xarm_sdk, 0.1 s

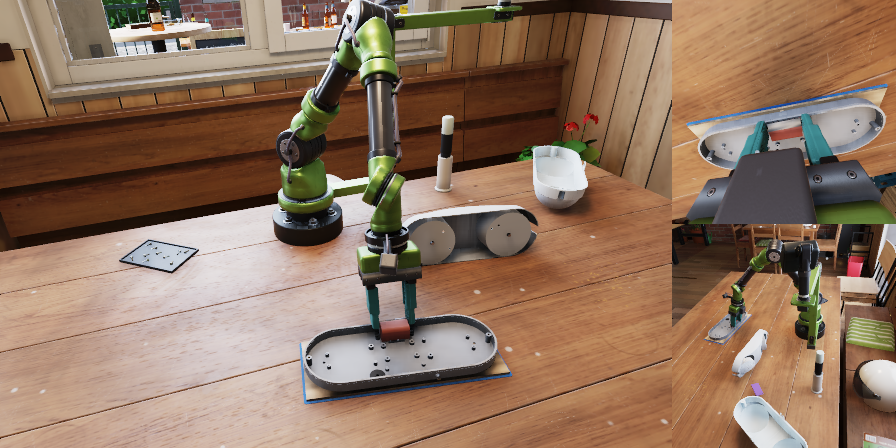R 420 41 45, 21 -1 -98, 18 98 3, 49. Camera 967 -203 556, -84 24 -49, 30 95 -5
arm.set_servo_cartesian([420.0, 40.6, 44.8, 178.4, 11.9, 169.4])
arm.set_gripper_position(441)

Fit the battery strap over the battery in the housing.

arm.set_servo_cartesian([420.0, 40.8, 45.0, 178.4, 11.8, 169.4])
arm.set_gripper_position(399)
